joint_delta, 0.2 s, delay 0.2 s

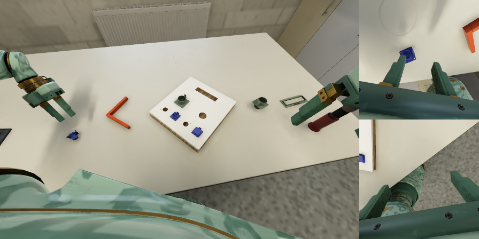R joints 122 61 -86 131 -111 124 -151, 370 -241 287, 0 0 -100, 0 -100 0, 110. L joints 85 87 -96 77 -98 114 -31, 329 531 81, -30 -49 -82, 43 -83 34, 48. Torso joints 254. Base. Head 15 58. Camera 169 18 513, 51 14 -85, 26 -97 0

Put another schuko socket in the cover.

R500501500500500499500500 L451474483416536548720500
